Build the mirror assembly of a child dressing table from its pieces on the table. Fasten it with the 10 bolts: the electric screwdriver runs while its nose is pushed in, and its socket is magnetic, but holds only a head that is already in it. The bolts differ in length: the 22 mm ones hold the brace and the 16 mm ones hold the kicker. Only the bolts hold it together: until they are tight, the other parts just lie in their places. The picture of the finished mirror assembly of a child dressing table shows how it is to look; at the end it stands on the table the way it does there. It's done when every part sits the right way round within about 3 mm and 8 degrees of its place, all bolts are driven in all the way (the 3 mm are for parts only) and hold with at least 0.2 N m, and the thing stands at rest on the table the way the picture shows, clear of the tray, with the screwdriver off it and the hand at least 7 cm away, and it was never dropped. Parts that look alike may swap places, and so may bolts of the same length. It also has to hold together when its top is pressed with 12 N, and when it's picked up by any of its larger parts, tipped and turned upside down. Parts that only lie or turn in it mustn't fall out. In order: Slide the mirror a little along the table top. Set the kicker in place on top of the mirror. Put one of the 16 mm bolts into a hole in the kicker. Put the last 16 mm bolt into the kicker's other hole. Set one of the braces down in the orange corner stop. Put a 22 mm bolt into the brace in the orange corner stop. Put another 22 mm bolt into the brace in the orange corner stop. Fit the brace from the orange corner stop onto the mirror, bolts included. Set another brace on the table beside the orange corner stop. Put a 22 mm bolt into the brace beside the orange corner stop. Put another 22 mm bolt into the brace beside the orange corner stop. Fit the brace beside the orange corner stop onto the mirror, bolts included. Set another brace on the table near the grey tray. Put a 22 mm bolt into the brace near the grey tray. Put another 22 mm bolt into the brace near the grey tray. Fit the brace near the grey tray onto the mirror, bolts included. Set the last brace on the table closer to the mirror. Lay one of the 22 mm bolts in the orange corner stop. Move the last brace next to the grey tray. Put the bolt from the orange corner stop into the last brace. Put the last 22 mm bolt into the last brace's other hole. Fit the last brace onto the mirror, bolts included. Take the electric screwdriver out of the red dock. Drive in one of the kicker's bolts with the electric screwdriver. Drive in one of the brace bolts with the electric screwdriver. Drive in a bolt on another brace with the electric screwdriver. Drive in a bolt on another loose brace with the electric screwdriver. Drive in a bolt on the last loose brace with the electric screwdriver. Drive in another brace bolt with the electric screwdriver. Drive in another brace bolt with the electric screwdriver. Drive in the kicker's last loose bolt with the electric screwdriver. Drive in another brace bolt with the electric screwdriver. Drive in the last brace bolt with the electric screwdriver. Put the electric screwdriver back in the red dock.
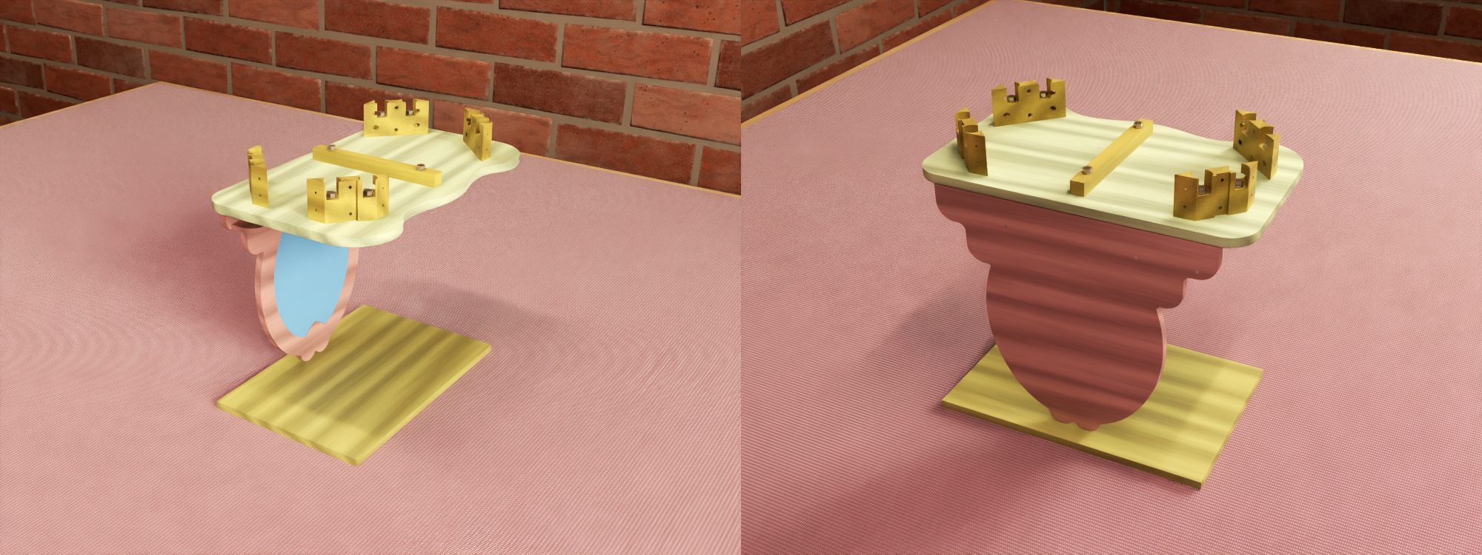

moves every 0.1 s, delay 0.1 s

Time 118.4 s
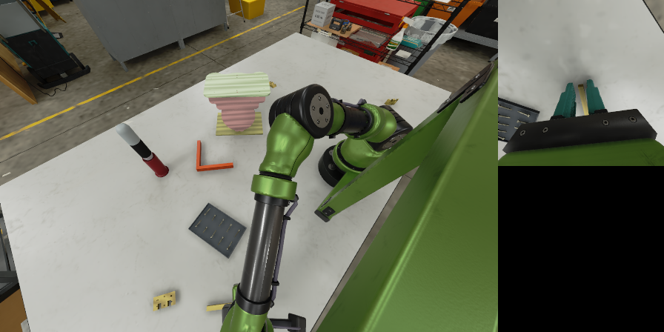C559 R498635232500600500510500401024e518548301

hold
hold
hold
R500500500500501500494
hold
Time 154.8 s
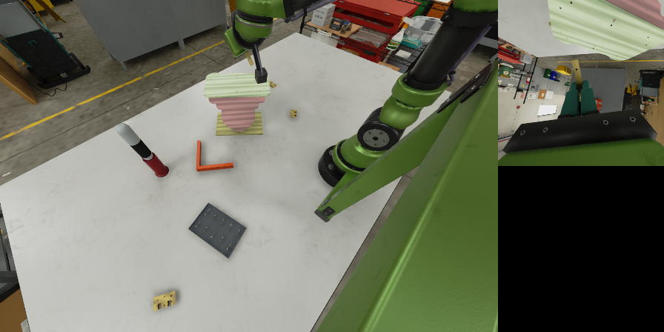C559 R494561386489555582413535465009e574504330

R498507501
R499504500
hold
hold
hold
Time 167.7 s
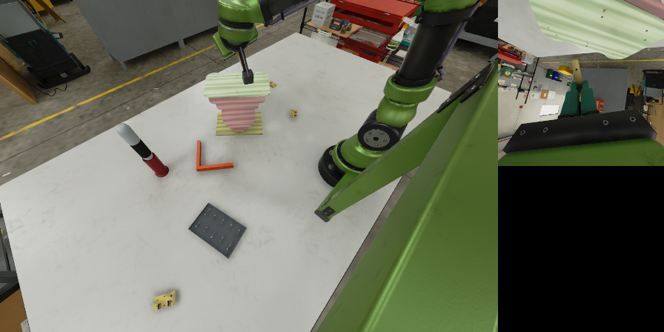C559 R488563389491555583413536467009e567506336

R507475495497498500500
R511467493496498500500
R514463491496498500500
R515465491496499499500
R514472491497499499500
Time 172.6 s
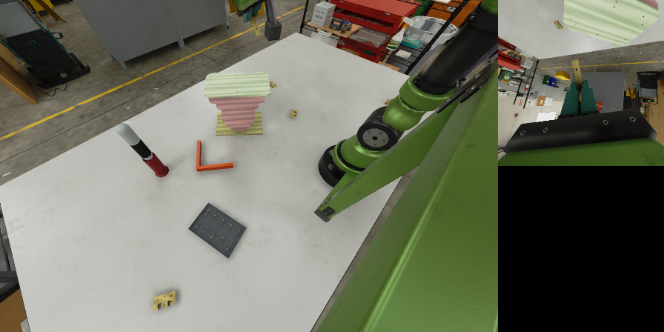C559 R498542382488562578412530463009e582504323

R501534501501511515500
R501535501501511516500
R501530501501509514500
R500523500501507511500
R500516500500505507500
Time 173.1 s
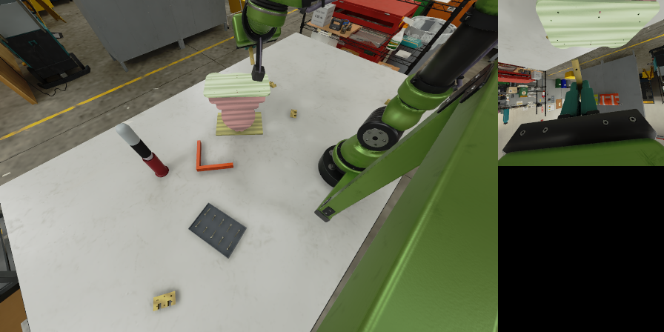C559 R499559383487557581402507480009e580504325

R500511500500503503500
R500505500500501501500
hold
hold
hold
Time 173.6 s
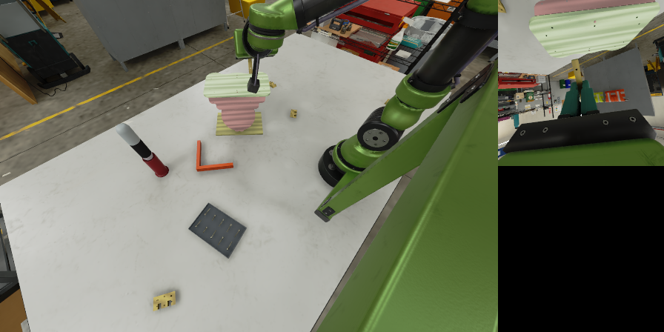C559 R499564383487555582401500485009e578504326

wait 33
R498499501497500500500
R496498503494501500500
R493504506487502499500
R490513507479502498500
R488521508474502498500
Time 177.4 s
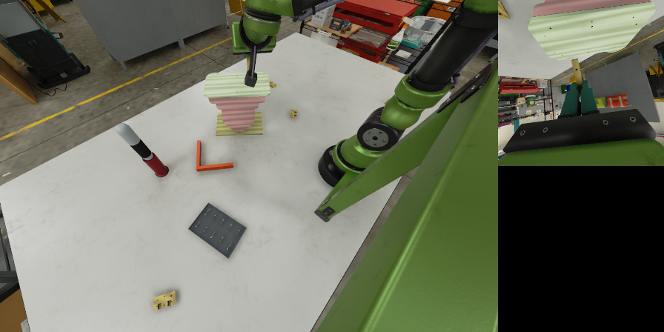C559 R497564384489564576401499486009e577504328

R487525508471503497500
R487525507470503497500e477509537
R488525505470503498500
R490524504471503498500
R492522502473503498500
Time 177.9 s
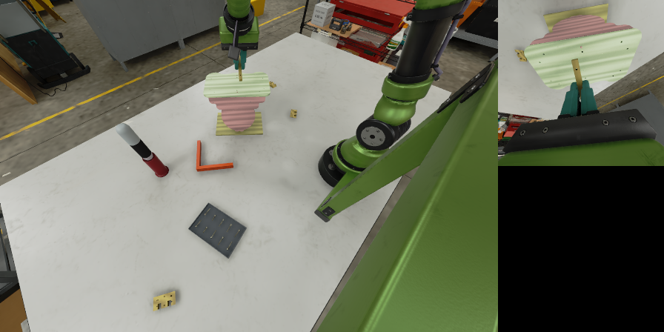C559 R490577388496594534400499492009e565508345

R495520501479502498500
R497518500486502499500
R498516500493501500500
R499513501
R500508500
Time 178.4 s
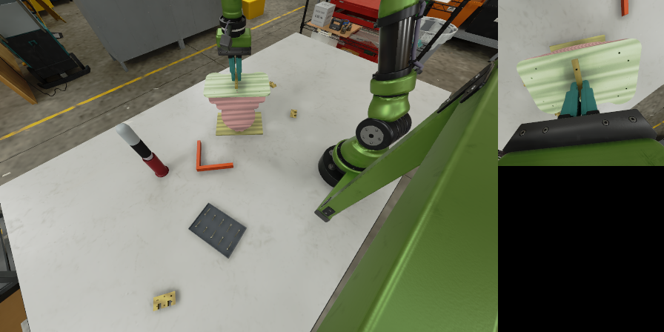C559 R488587389499600500400499497009e558515359

hold
hold
hold
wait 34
R500501500
R501502500
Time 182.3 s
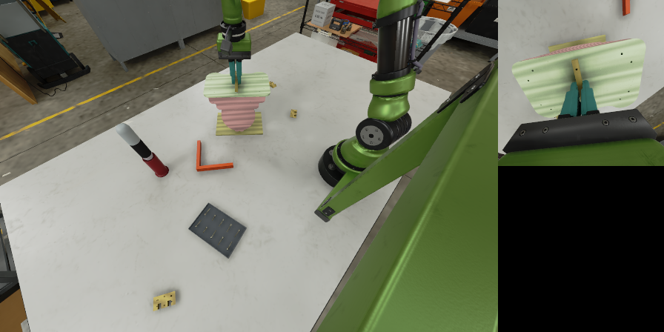C559 R488589389499600500400499497009e558515359

R501503500
hold
R500501501
R500501501
R499501500
hold
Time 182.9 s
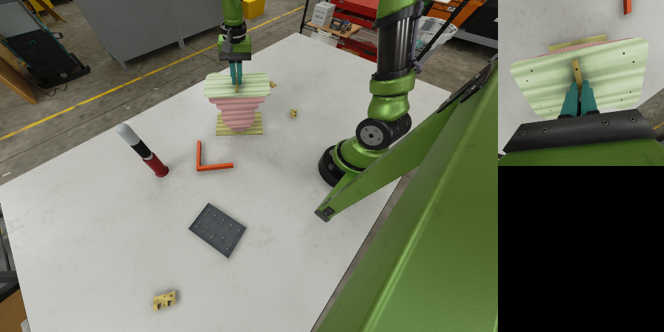C559 R488590389499600500400499497009e558515359

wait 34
R500500500500500500510
hold
hold
hold
hold
hold
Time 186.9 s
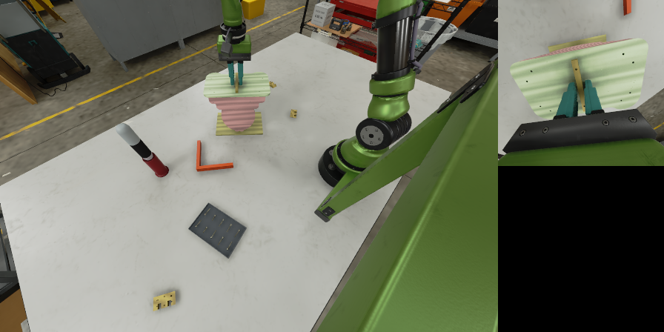C559 R488590389499600500400499497019e558515359

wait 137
R500496500
R500491500500500500540
R499487495500500500540
R498485489500501500540
R496488477500503500540
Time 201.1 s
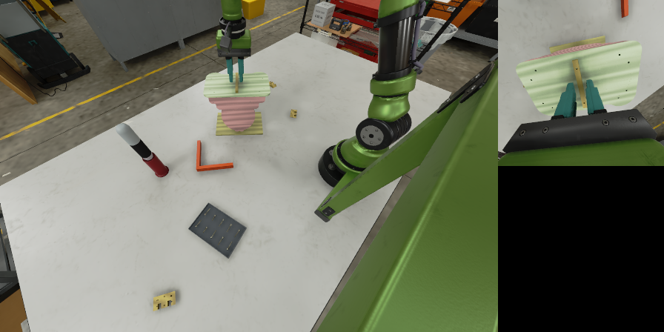C559 R487586387499600500400499497030e558515358

R495495464500504499540
R493501455500505499539
R491505452499506500500
R491509451499507500500e498497489
R491511450500507500500
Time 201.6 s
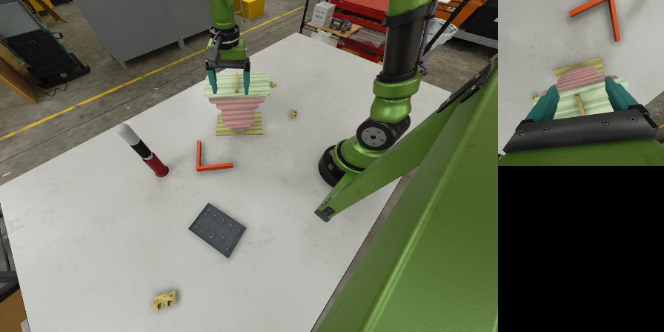C559 R484585366500600500400500506090e558512350

R491512450500506500500
R491514449500506500500
R491516449500507500500
R491516450500507500500
R491516451499507500500
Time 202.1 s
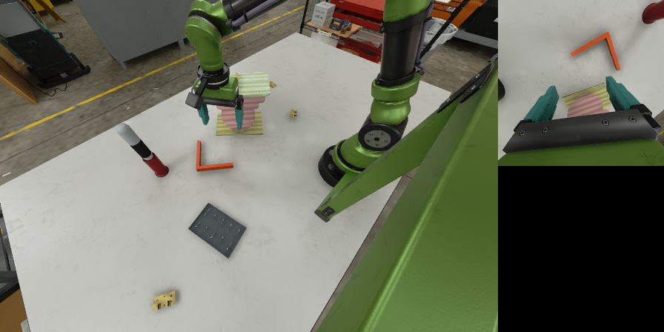C559 R479593339500600501402500519090e554512344

R493517450499507500500
R494517451500506500500
R493518452500506501500e480510491
R492518453499507501500
R491518452499507500500
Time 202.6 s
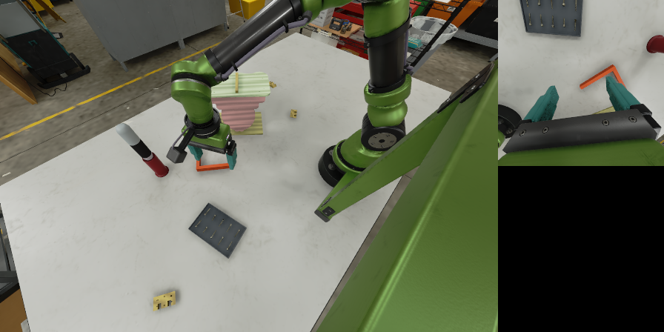C559 R475602312500600500405500530090e544516339

R491519453500506500500
R492520453500506500500
R492520453500507500500
R493520453500507501500
R493522454500506501500
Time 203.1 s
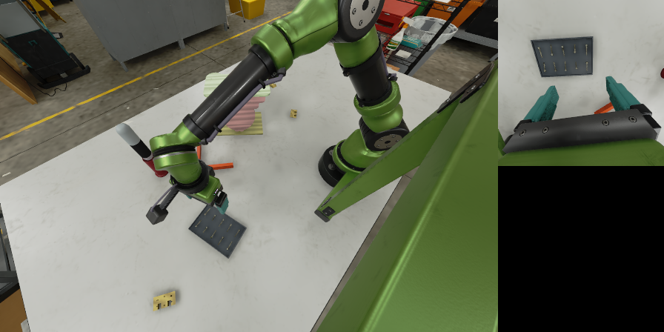C559 R471613286501600501409500542090e531524328

R492523454499506500500
R493523458499506500500
R493523464500505501500
R494521474500503501500
R496519483499502500500e491517490
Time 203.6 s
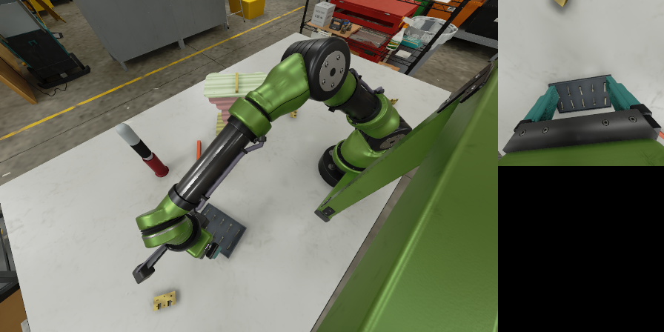C559 R467625264500600501414500551090e522537313

R498515491
R500512497
R500507500
R500503500
hold
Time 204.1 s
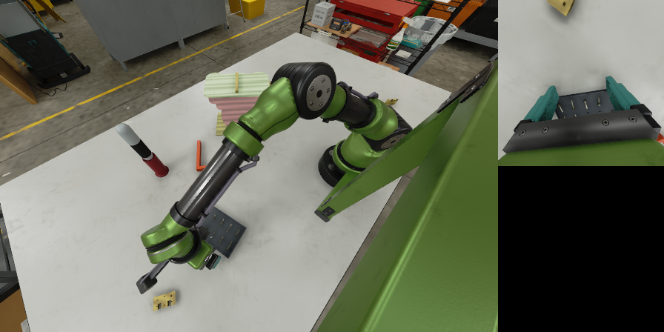C559 R466632261500600500415501553090e519542309

R500500500
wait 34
R500501500
R500504501
R500507502
R501507502
R501506503
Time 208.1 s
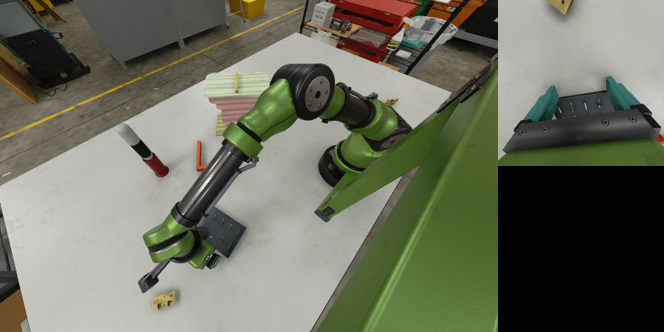C559 R466633261500600500415501552090e518543309

R501504504
R502502505
R502501504
R502501504
R503502505501498500500
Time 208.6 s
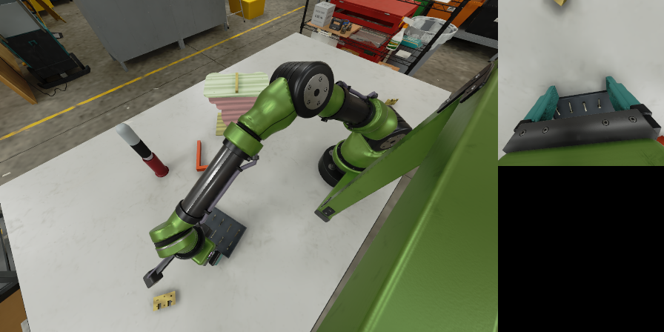C559 R467635263500600499415500552090e518543310

R505502506501496500500
R507501507501493500500
R509501509501492499500
R510501512501491499500
R511501514501490499500
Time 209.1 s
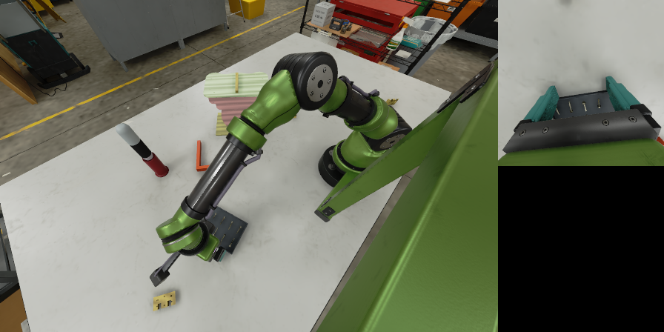C559 R469635264499600499411500546090e519540312

R512501516502489499500
R512502518502489499500e503492515
R511502519501489500500
R510501520501490499500
R510501521502491499500
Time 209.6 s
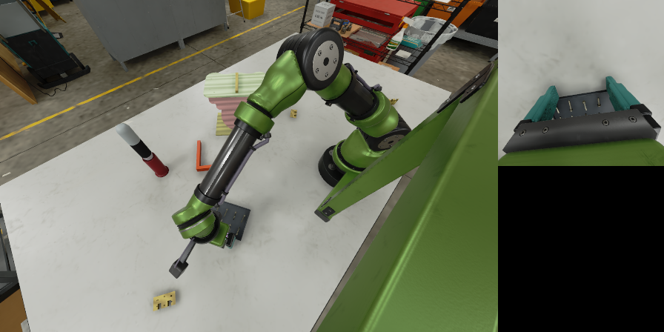C559 R475635270499600499404499529090e521536319

R509500521502491499500
R508501521501491499500
R507501521501491499500
R507502523502491500500
R506502521502492500500
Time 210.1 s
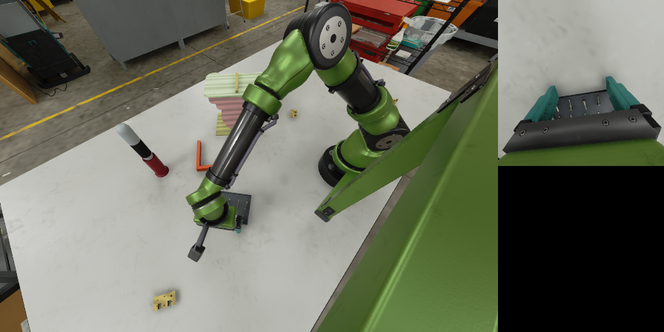C559 R479635278500600498401500512090e524532325

R505502520502493499500
R504501513501494499500
R503500504
R502500496
R501500495501499500500
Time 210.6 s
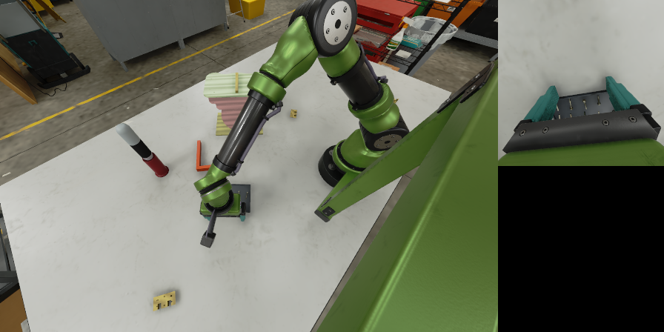C559 R481635285500600499400500501090e525530329

hold
hold
hold
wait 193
R500497499
R500492498
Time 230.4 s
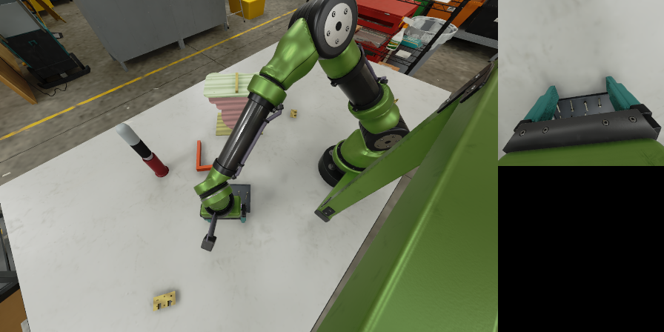C559 R482635283500600500400500501090e525530328

R499489498498500500460
R498487499493500500460
R496487502487500500460
R494487505480501500460e505502543
R493489509476501500460
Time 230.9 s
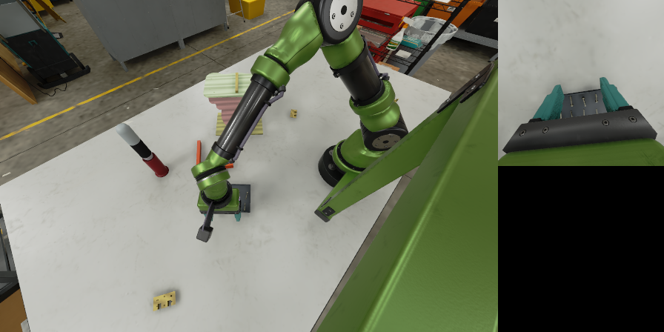C559 R480628283500599486400500501062e527528333

R493491512474501501460
R492493513473501501463
R491495513472500500500
R491497513474500500500
R493500512477501501500e506549549
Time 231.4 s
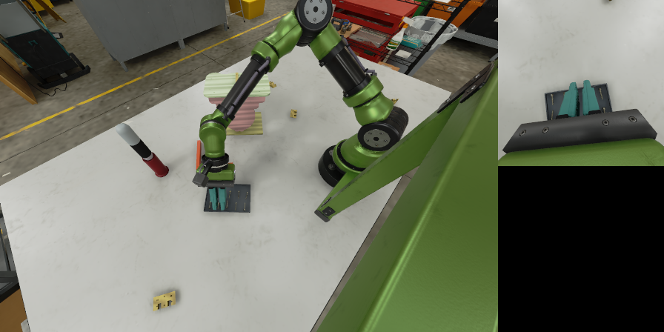C559 R476625290499581441400500502013e530539364

R495505508482501501500
R497510504487500500500
R498511501492500500500
R499510501
R500508501
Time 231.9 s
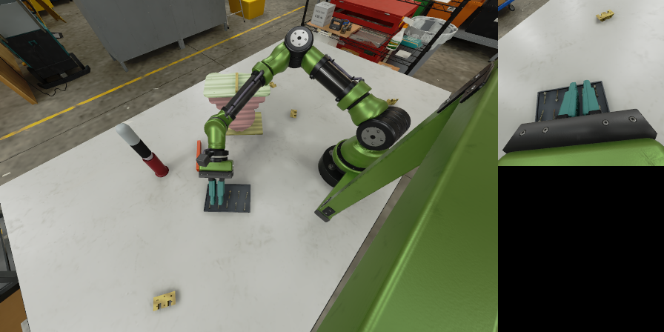C559 R474628293498563422400500503013e532560381

hold
hold
hold
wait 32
R500503499
R500505499500501500500
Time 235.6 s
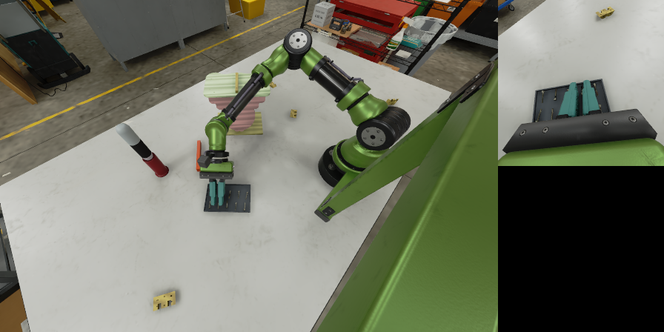C559 R474630293498563422400500503013e531561381

R500505500
R500504501
R500503500
R500502500
hold
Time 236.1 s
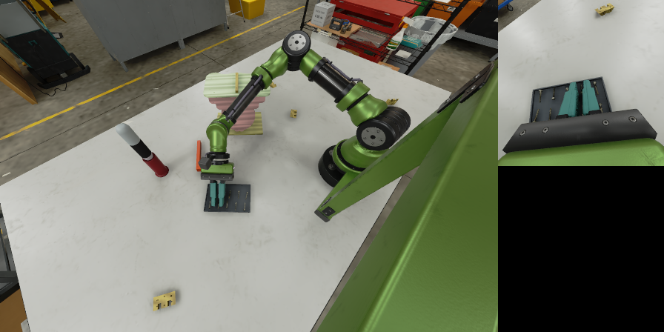C559 R474632293497563422400500504013e531562381

R500500500500500500497
hold
hold
hold
R500500500500500500497
hold
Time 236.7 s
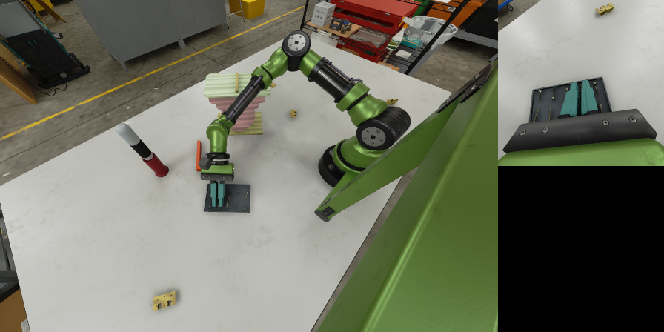C559 R474632293497563422400500504009e531562381

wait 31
R500499500
R500494500
R500488501501500500500
R501482506504499500500
R503477514508498501500
